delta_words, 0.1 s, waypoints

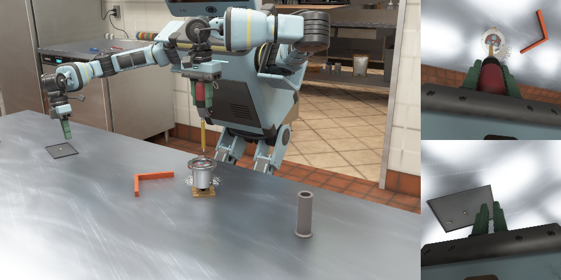R -570 554 1616, 15 98 -15, 55 -20 -81, 10. L -34 337 1250, 0 100 1, -80 0 60, 36. Base. Camera 630, -1 34 94, 100 3 0

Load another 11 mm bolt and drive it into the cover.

R left 38 down 20 away 18 tipaway 5 ccw 9 tipleft 7 open 1 L right 15 down 10 near 15 tipaway 0 close 10 B500500500
